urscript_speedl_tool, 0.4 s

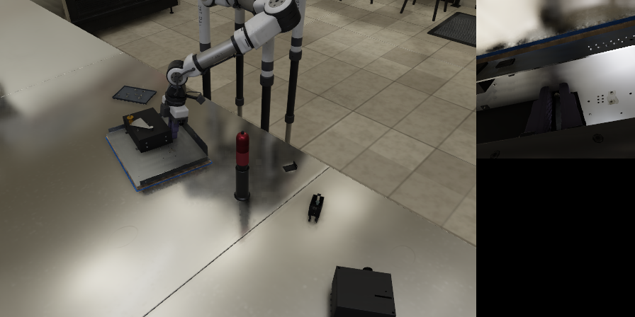R -224 824 1116, -16 98 -7, 50 2 -86, 12. Base. Camera 856, 0 64 77, 100 0 0

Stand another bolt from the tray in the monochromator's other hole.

speedl(in_tool([-0.003, 0.002, -0.022, 0.00, 0.00, 0.00]), a=5)
rq_move(227)
set_base([0.000, 0.000, 0.000])
